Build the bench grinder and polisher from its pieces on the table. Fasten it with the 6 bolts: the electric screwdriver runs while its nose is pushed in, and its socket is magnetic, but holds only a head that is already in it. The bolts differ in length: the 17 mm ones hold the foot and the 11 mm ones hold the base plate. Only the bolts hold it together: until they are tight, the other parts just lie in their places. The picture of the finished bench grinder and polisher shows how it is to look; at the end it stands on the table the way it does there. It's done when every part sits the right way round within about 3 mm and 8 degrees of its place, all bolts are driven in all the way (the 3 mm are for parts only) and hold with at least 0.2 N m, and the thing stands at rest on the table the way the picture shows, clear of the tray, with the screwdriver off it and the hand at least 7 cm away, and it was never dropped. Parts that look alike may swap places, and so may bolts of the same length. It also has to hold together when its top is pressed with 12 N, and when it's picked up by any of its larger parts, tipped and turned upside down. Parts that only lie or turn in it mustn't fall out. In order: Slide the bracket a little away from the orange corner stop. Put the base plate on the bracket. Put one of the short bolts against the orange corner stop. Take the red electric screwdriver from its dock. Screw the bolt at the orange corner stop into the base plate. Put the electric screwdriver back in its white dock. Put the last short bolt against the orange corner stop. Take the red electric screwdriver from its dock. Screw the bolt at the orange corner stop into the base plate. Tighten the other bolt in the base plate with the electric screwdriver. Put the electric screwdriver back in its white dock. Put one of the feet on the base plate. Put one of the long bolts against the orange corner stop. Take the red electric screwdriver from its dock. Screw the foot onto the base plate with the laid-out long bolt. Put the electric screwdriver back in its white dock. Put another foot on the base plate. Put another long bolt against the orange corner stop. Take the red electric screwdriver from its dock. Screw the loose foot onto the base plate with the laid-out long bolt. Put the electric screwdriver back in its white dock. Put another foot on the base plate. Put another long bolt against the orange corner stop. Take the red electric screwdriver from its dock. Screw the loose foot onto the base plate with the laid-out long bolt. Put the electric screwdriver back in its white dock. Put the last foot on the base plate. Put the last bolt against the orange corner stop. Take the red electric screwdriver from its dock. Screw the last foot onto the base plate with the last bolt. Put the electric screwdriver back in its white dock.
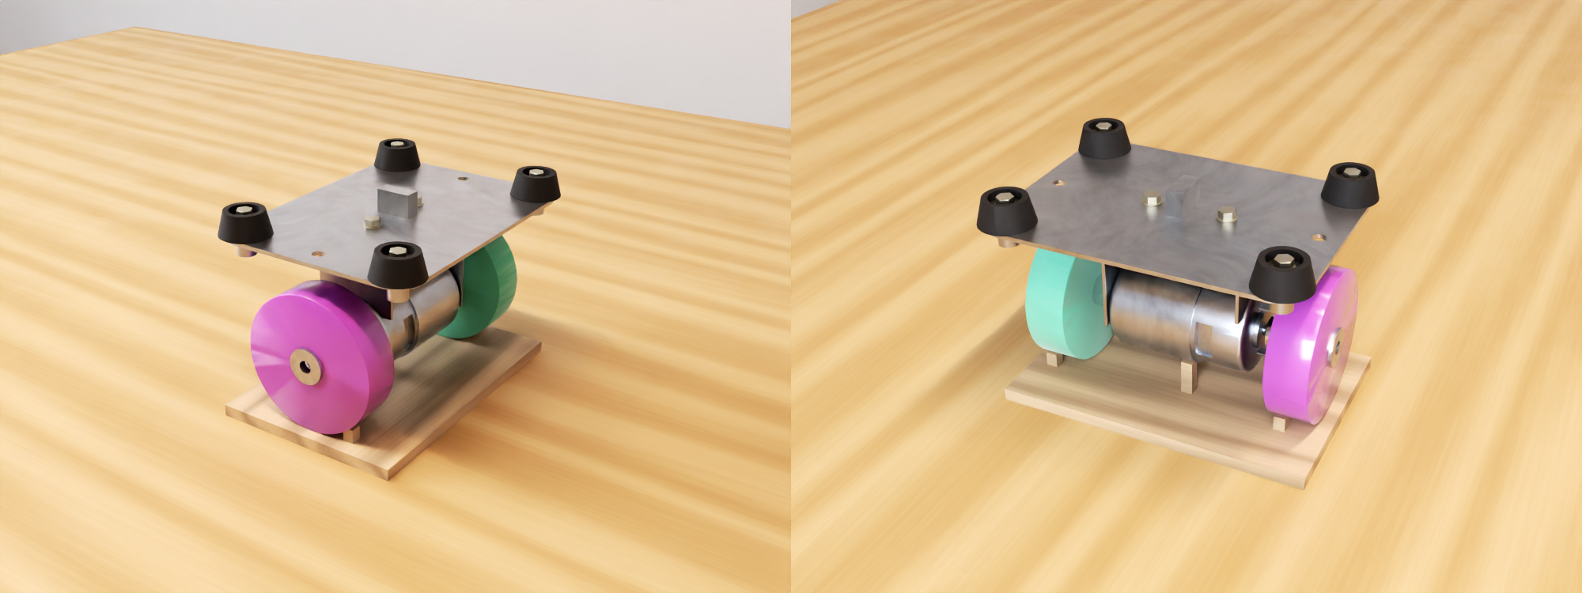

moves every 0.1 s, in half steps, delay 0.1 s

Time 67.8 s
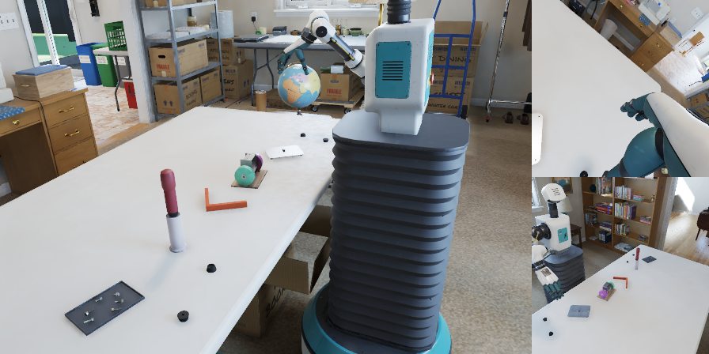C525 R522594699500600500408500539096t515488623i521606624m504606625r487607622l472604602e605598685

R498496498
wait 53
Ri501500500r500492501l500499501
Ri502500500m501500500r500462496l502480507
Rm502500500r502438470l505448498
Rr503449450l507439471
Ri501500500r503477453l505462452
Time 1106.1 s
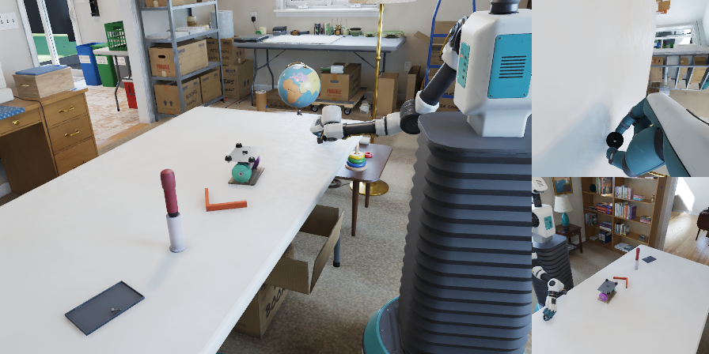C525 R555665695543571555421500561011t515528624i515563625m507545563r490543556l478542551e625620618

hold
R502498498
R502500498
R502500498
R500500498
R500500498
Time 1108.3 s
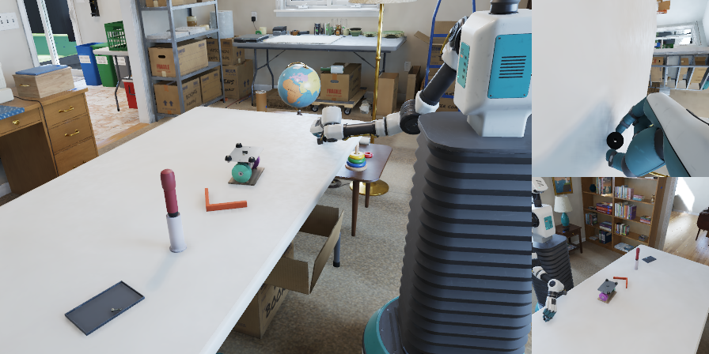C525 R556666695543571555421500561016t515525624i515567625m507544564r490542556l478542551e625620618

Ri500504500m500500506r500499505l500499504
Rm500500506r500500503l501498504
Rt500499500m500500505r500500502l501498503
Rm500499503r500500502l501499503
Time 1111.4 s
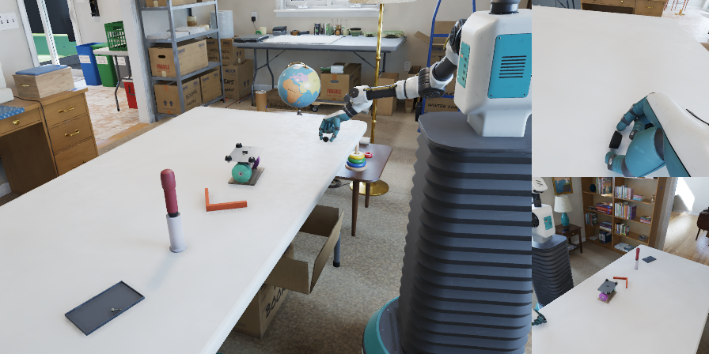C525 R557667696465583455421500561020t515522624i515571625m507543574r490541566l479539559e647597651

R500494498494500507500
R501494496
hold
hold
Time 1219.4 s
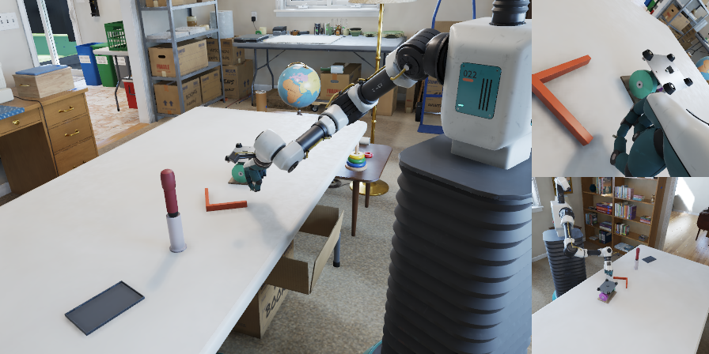C525 R483659560500600502458498591000t517539606i519553608m507545563r490543556l478542551e562596579

R496508499500502502500
R492520498
R490530498
R493536496
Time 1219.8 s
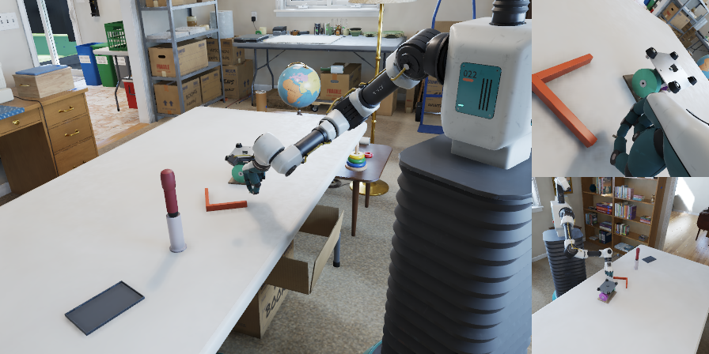C525 R481664561499600502459498591000t517539606i519553608m507545563r490543556l478542551e564603575

R495532495
R499524496
R500514498
R502506500
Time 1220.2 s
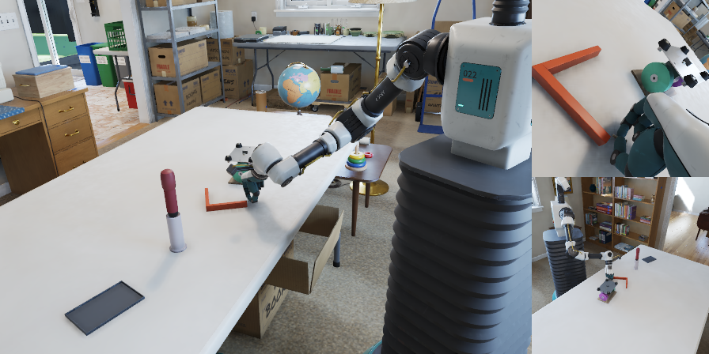C525 R481670560499600502459498591000t517539606i519553608m507545563r490543556l478542551e565608569

hold
R500498498
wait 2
Rt500503499
R502498498
R502500498
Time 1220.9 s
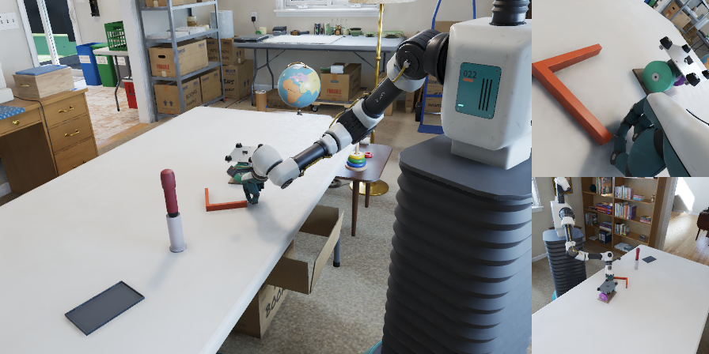C525 R481670560499600502459498591000t517539606i519553608m507545563r490543556l478542551e565609569

R500502498
R500504498
R500504498
R500496498
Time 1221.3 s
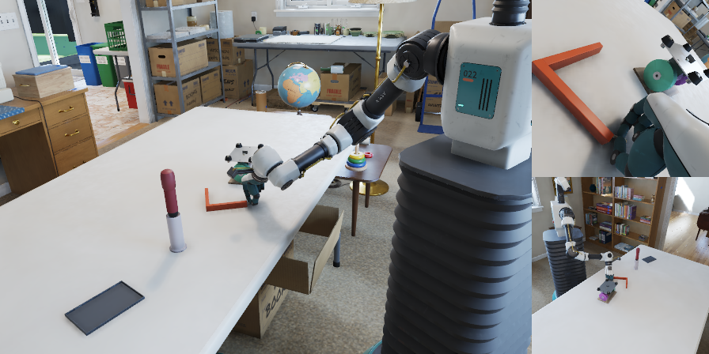C525 R481671560499600502459498591000t517539606i519553608m507545563r490543556l478542551e566609568

hold
hold
hold
hold
hold
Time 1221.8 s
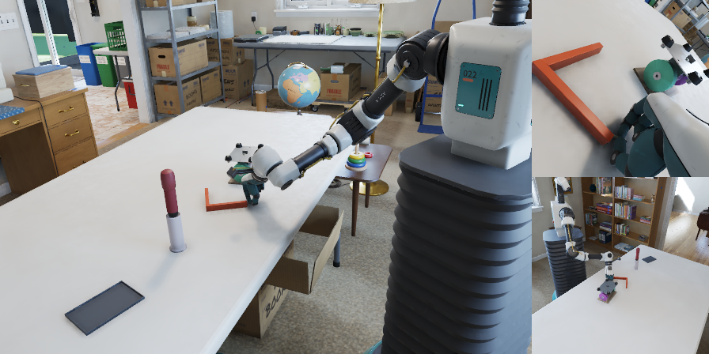C525 R481671560499600502459498591000t517539606i519553608m507545563r490543556l478542551e565609568

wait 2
Rt500501499i501497498
R502498500t500499500i500501500
Rt500497500i500503500
Rt500497500i499504500
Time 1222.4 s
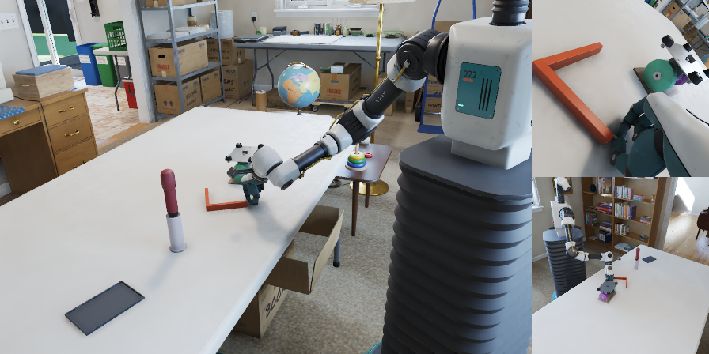C525 R481671560499600502459498591000t517538606i519554608m507545563r490543556l478542551e566609569

R500496498t500499500i499504500m500499502r500499502l500499501
Rt500499500i499503500m500499506r500498503l500498504
Rt500497500i499504500r500498507l500499503
Rm499500506r500500504l501499505
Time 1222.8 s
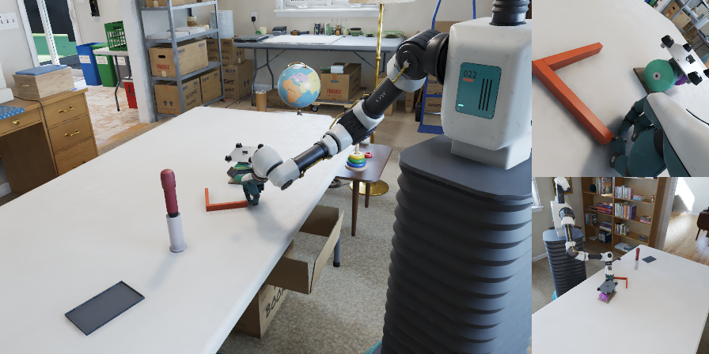C525 R481671560499600502459498591001t517535606i518559608m507544568r490541560l478540554e566609568

Ri500502500m499500506r500500503
Rr500500502l501499504
Rr500500502l500500502
Rm500500501r500500502l500500502
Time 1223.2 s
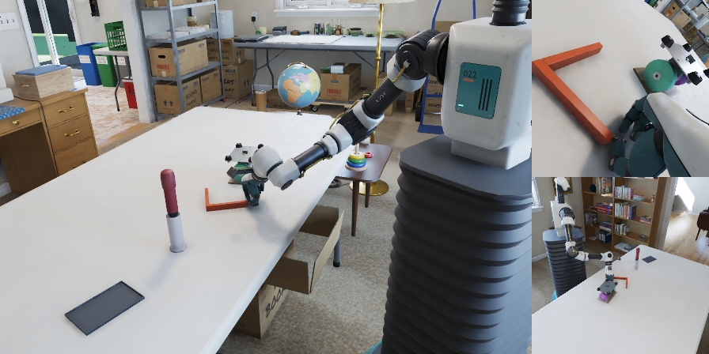C525 R481671560499600502459498591004t517533606i518561608m506543574r490541565l479539559e566609568

Rm500500501
Rr500499501
Rr500499501
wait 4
R500492498
R502486498
R502474500
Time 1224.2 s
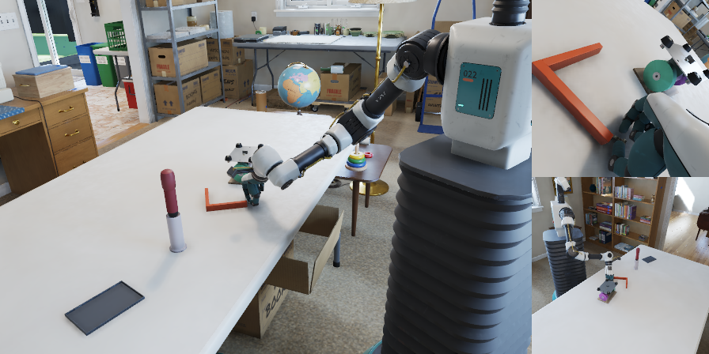C525 R481670560499600502459498591004t517533606i518561608m506543574r490540566l479539560e565608569

R505464503
R509452504
R512450502
R510458500
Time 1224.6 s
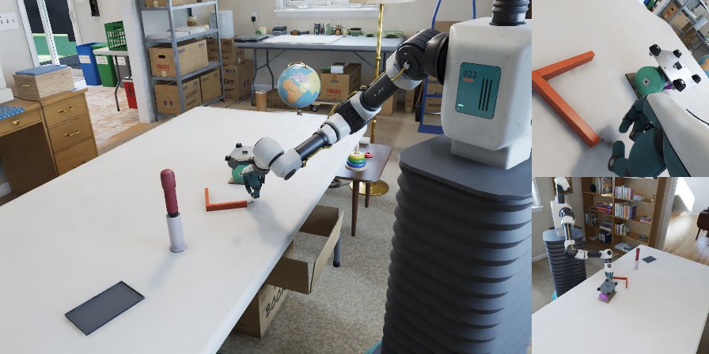C525 R482662561498600502459498591004t517533606i518561608m506543574r490540566l479539560e563599577

R509472498
hold
hold
hold
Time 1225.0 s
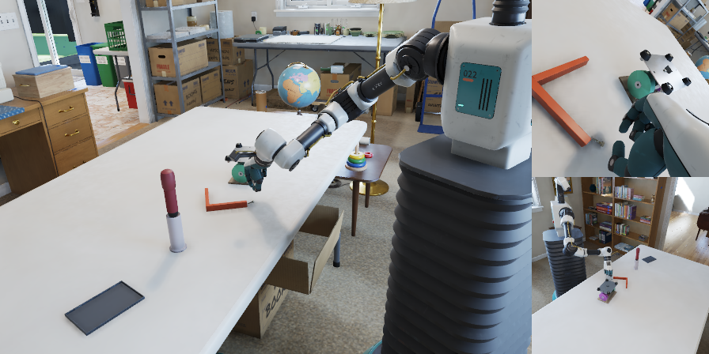C525 R483659561499600502459498591004t517533606i518561608m506543574r490540566l479539560e562595580

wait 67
Rt500499501i499501502m500500501
Rt501493509i499510511m500501509
Rt501477517i498525517m499514535
Rt500464515i505537512m499537546
